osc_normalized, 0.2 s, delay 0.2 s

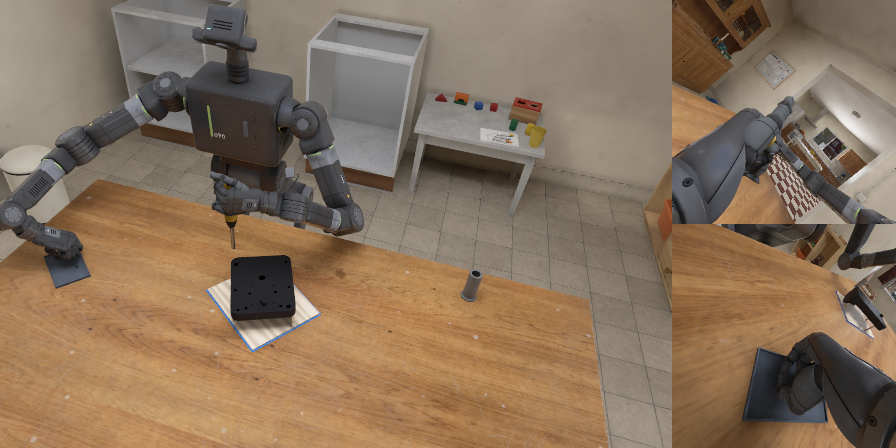R 464 -374 7, 0 0 -100, -56 83 0, 0, tips 18 40 106, 19 52 108, 7 45 64, -10 43 57, -22 42 52. L 365 77 350, -31 -94 11, -94 29 -19, 0, tips 67 -94 79, 21 -34 67, 6 -30 60, -11 -26 55, -29 -43 71. Base. Camera 1317 625 1126, -75 -17 -65, -27 96 7

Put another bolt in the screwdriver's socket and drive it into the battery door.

[-0.025, 0.109, 0.106, 0.136, -0.115, 0.060, 1.00, 0.000, 0.000, 0.000, 0.000, 0.000, 0.000, 0.000, 0.000, 0.000, 0.001, 0.002, -0.008, 0.000, 0.000, 0.000, 0.058, -0.182, 0.029, -0.025, 0.098, 0.049, 0.99, 0.000, 0.000, 0.000, 0.000, 0.000, 0.000, 0.000, 0.000, 0.000, 0.000, 0.000, 0.000, 0.000, 0.000, 0.000, 0.000, 0.000, 0.000]
